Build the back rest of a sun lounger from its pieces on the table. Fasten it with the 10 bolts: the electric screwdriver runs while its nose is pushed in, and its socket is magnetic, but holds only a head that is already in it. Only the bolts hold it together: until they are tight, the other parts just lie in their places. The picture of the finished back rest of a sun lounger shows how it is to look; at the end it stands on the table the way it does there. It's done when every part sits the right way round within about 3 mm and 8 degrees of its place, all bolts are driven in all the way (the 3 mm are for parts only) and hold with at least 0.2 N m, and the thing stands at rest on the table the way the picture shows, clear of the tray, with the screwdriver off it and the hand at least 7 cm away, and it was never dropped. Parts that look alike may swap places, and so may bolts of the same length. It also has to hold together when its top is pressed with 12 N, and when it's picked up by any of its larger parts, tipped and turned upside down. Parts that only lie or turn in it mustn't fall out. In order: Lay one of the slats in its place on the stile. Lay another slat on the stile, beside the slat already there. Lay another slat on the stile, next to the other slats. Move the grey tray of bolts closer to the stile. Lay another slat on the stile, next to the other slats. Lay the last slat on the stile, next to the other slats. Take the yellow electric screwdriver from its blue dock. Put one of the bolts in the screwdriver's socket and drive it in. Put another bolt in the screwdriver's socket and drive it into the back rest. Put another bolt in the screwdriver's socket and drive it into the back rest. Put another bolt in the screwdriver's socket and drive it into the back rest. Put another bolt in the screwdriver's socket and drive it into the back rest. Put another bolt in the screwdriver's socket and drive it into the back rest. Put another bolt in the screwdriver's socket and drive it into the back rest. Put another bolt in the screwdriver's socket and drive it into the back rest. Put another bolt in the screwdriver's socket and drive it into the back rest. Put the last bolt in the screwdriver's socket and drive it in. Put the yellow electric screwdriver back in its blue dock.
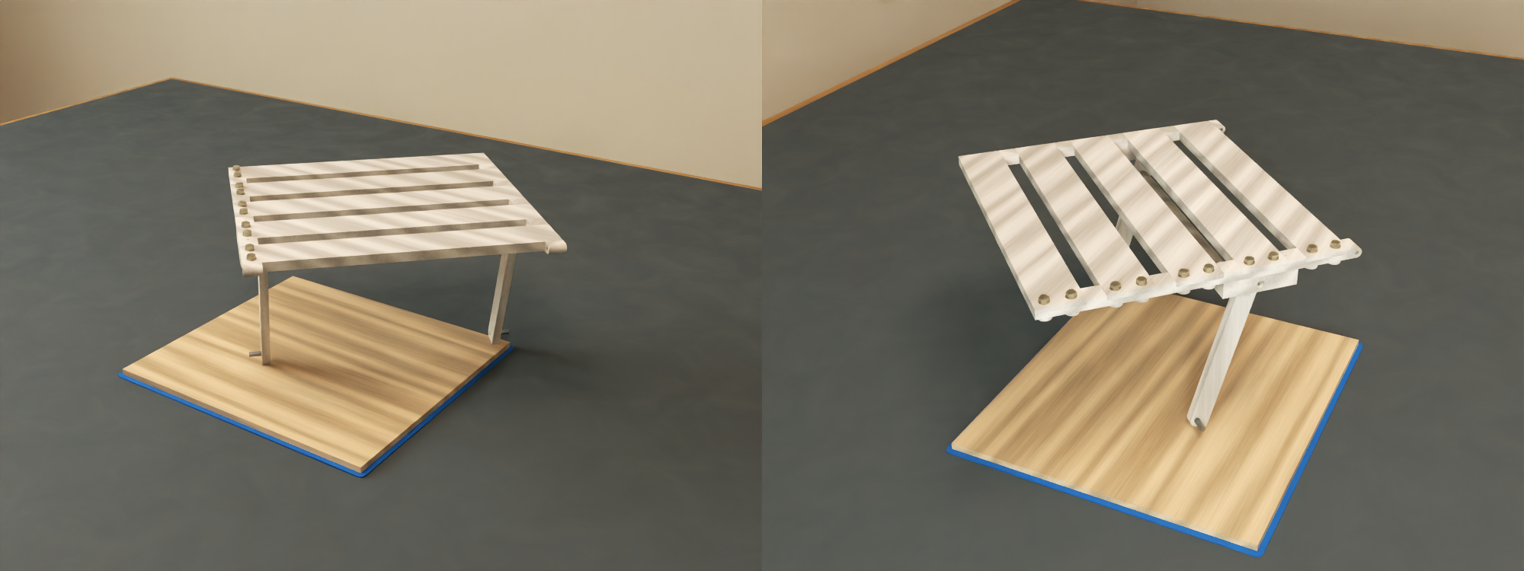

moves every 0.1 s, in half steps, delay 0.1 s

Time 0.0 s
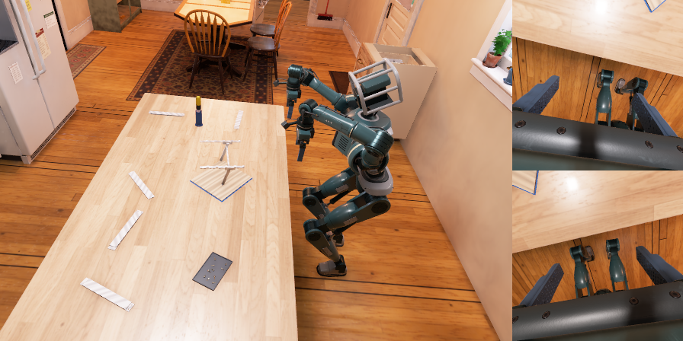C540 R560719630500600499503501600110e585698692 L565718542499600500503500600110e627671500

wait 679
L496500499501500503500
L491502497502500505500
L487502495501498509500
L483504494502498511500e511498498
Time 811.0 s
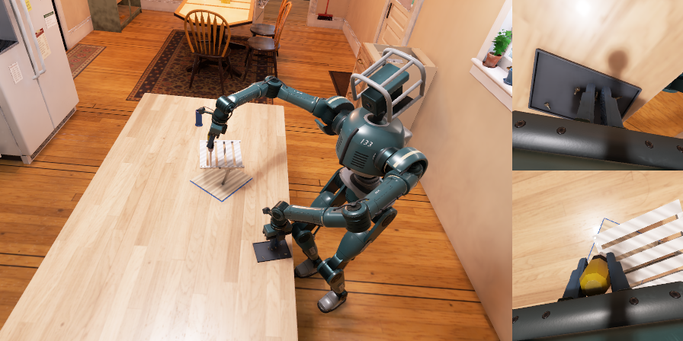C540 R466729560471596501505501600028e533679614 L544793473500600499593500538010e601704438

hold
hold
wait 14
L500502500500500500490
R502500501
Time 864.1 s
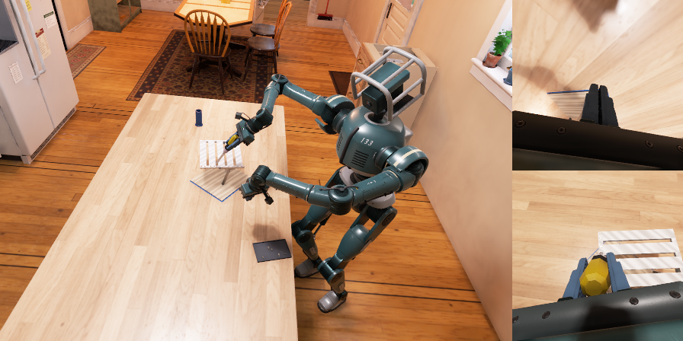C540 R486728559431572493475486596028e543685635 L513759507483593533412500453002e589701455

hold
hold
R502498501
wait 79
R501494496497502497500
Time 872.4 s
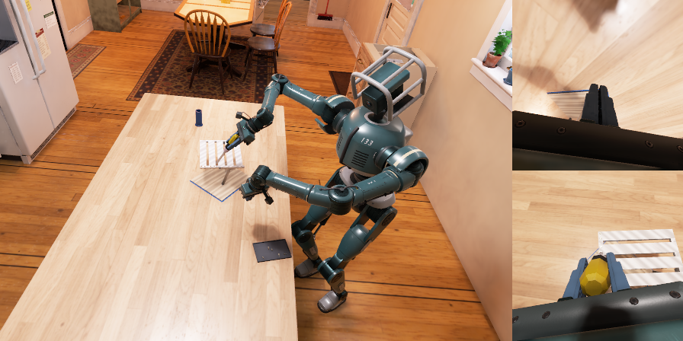C540 R487728559431572492475486596028e543685636 L513759507482593533412500453002e589701455

R506486489492502493500
R513478475483502481500
R523472455472504466500
R530472434464508457500
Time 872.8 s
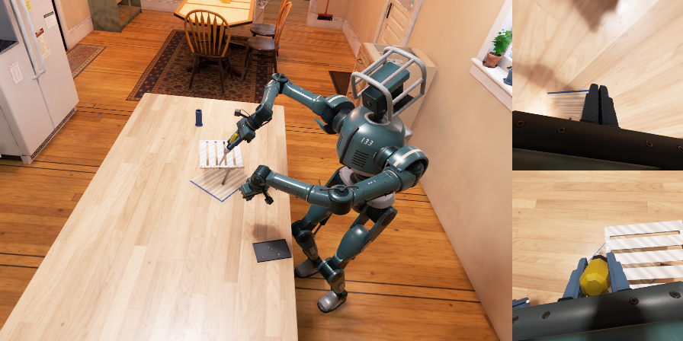C540 R489725555439578487476497597028e543684635 L513759507482593533412500453002e589701455

R534480417461510450500
R534496410463510444500
R535508408465510443500
R533518420471510449500e476506455
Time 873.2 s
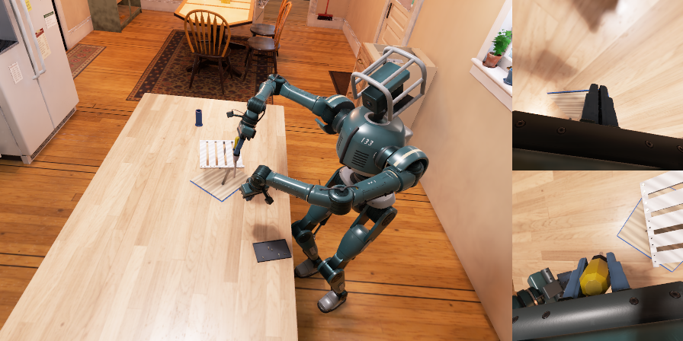C540 R497722537472590466489532594028e538682627 L513759507482593533412500453002e589701455

R526524439481508459500
R516524461487506472500
R509518480494504487500
R505510493
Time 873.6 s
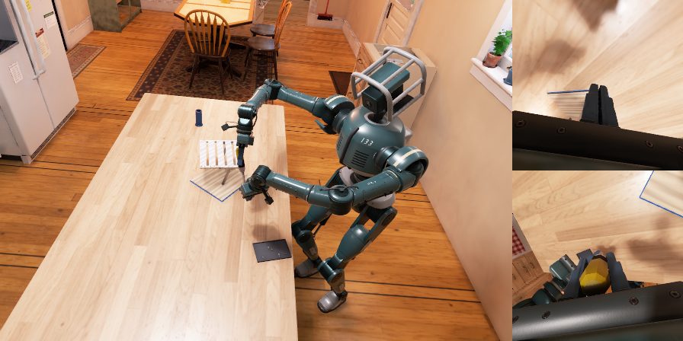C540 R502728525495589456505545589028e533685618 L513759507483593533412500453002e589701455

R503504499500500500500
hold
hold
hold
hold
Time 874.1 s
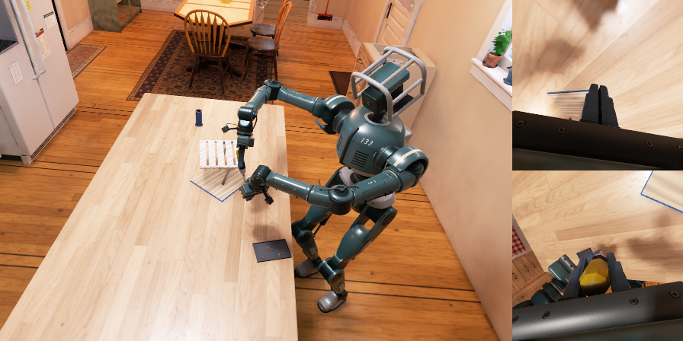C540 R502728525495590456505544589028e533685618 L513759507482593533412500453002e589701455

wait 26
L499496504
L498490506499498502500
L498488506
L499490504
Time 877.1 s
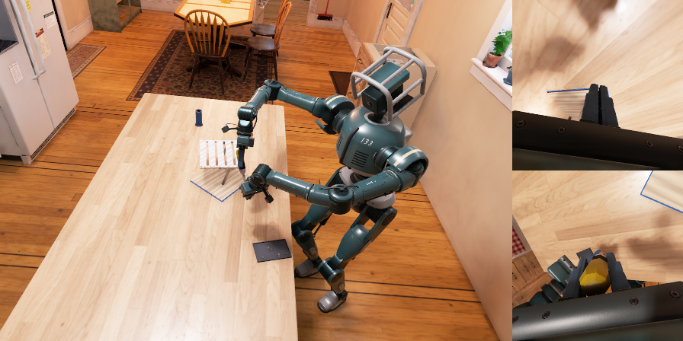C540 R502728525495590456505544589028e533685618 L513758508482593533412499452002e589701455

L499492504
L499494504
L499496502499494504500
L499496502497488508500
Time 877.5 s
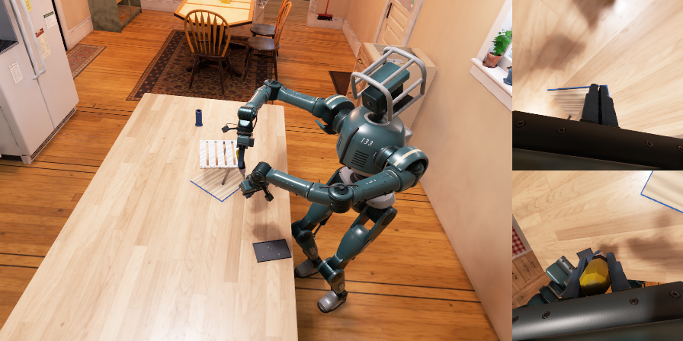C540 R502728525495589456505545589028e533685618 L513756509481593532412499452002e589700455

R500500500 L501494503497484509500
L501494503497482509500
L499496502498488506500
hold
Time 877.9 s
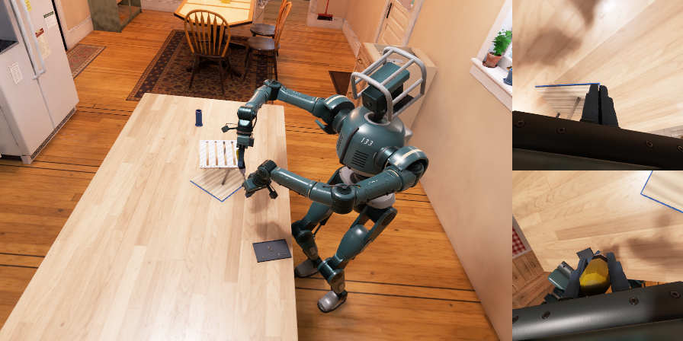C540 R502728525495589456505545589028e533685618 L513756509471592526419492441002e590697452

hold
hold
L502498501
hold
hold
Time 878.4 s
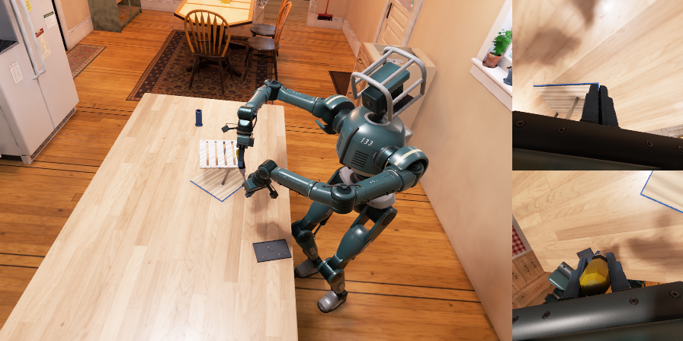C540 R502728525495589456506545589028e533685618 L513756509471592526420492441002e590697452

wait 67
L499500502500500500514
L499500502500500500510
hold
L501500498
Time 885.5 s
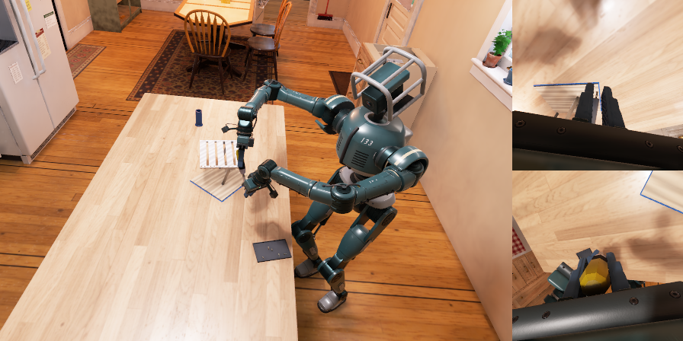C540 R502729525495590456505544589028e533685618 L513756510471592526419492441012e590697453

R500496500 L501500496
R499492502 L505496491
R495486507 L512492483496500499500
R493478514502500501500 L527488467488504498500
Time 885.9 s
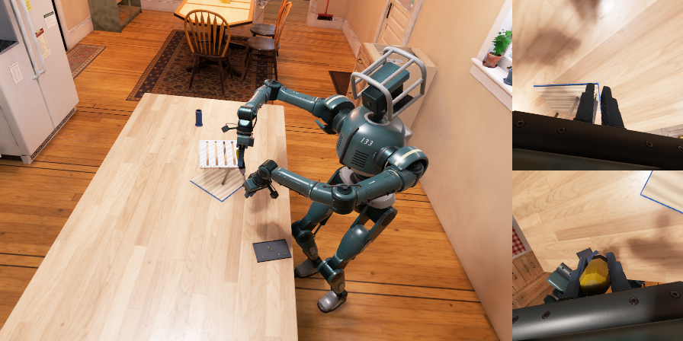C540 R502728525495590456505544589028e533685618 L513755508471592526420492441012e590697452

R487470525507500505500 L541488447481508495500
R476466536514500509500 L551498429474510491500
R469466546517500511500 L557510419469514487500
R464472553519500511500 L560524415467516486500
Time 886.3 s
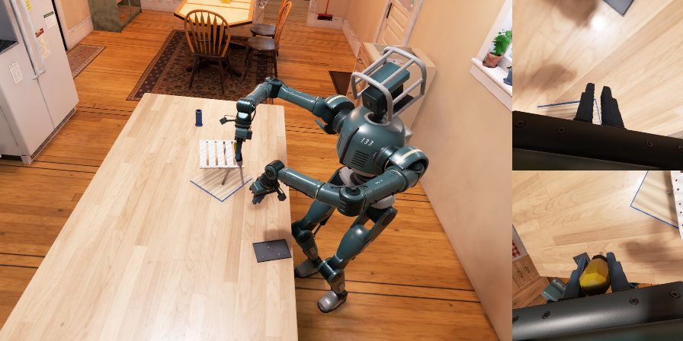C540 R497721533490593464503536593028e534681619 L525754493479597510414487450012e596691443

R462478559519500511500 L560534415467514486500
R459484562519500511500 L558544417467514484500
R456492563522500510500e506486506 L555550418468514482500
R456498563522502510500 L553558423469514480500
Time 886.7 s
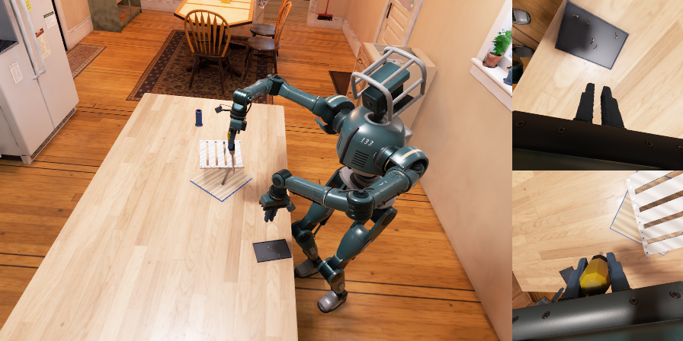C540 R487717546482596478500522598028e535678621 L538763475491599487408487463012e600690438

R457502561521502512500 L549564428469514480500
R461514556521500512500 L542570436470514478500
R465526549522500510500 L536576447470514478500
R478530532516500508500 L526570465474512482500e479528529
